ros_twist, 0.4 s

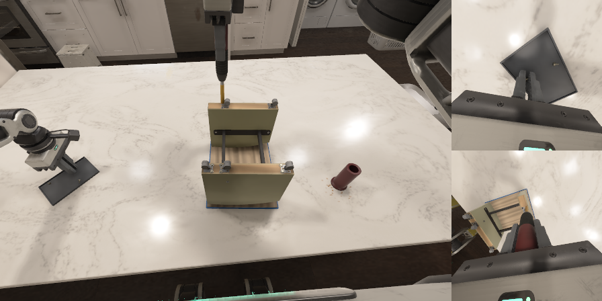R 557 -25 1096, 0 0 -100, 99 -14 0, 30. L 476 473 775, 0 -1 -100, -100 -1 0, 7. Base. Head -4 53. Camera 114 -5 1305, 60 -4 -80, -7 -100 0

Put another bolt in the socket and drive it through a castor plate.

right_twist: {linear: {x: 0.000, y: 0.000, z: -0.005}, angular: {x: 0.00, y: 0.00, z: 0.00}}
right_gripper: {position: 0.020}
left_twist: {linear: {x: 0.000, y: -0.001, z: 0.013}, angular: {x: 0.00, y: 0.00, z: 0.00}}
left_gripper: {position: 0.008}
cmd_vel: {linear: {x: 0.000, y: 0.000}, angular: {z: 0.000}}
head: {pan: 0.00, tilt: 0.00}
